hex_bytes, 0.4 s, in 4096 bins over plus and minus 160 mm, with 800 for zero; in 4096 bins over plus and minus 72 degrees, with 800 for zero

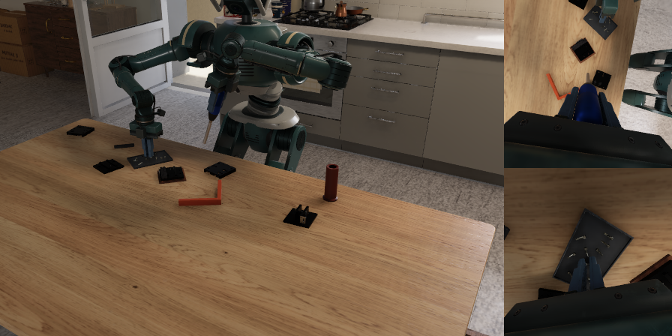R -384 763 1647, 0 100 0, 94 0 -34, 7. L -116 510 1451, -30 93 20, 54 -1 84, 35. Base. Camera 1551, 0 45 89, 100 0 0

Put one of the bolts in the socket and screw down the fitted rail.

800800800800800800EBABB36B09977F288E756FFF800800800
